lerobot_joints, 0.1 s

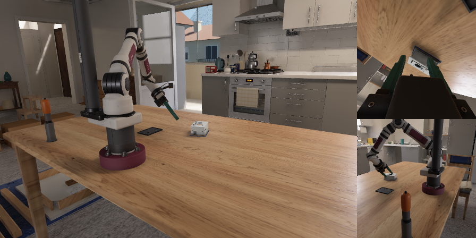R joints -31 48 97 -65 79 -93, 379 52 86, 5 -70 -71, 77 48 -42, 48. Camera -507 -701 372, 74 62 -25, 63 -77 -3
{"j1.pos": -31.1, "j2.pos": 47.8, "j3.pos": 96.6, "j4.pos": -65.0, "j5.pos": 79.3, "j6.pos": -93.3, "grip.pos": 60}

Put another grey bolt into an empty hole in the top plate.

{"j1.pos": -30.3, "j2.pos": 45.7, "j3.pos": 97.3, "j4.pos": -59.6, "j5.pos": 75.5, "j6.pos": -99.8, "grip.pos": 60}
